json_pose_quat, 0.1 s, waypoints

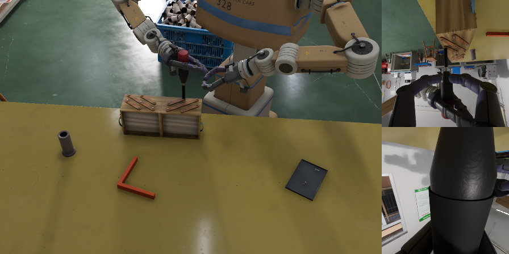R 445 35 1053, 33 95 1, -95 33 3, 0, tips 0 24 142, 0 30 157. L 389 32 979, 29 -81 -50, 94 34 0, 12, tips 0 14 130, 0 -14 131. Base. Camera 1282 576 1781, -60 -39 -70, -56 83 1
{"right": {"position": [0.445, 0.035, 1.053], "rotation": [0.572, -0.402, 0.579, 0.419], "gripper": 0.000, "thumb": [0.000, 0.024, 0.142], "index": [0.000, 0.030, 0.157]}, "left": {"position": [0.389, 0.032, 0.979], "rotation": [0.409, 0.497, 0.709, -0.288], "gripper": 0.012, "thumb": [0.000, 0.014, 0.130], "index": [0.000, -0.014, 0.131]}, "base": [0.000, 0.000, 0.000]}

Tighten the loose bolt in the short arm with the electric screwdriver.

{"right": {"position": [0.446, 0.035, 1.052], "rotation": [0.571, -0.403, 0.580, 0.418], "thumb": [0.014, 0.057, 0.108], "index": [-0.014, -0.031, 0.134]}, "left": {"rotation": [0.412, 0.497, 0.708, -0.287], "gripper": 0.010}}
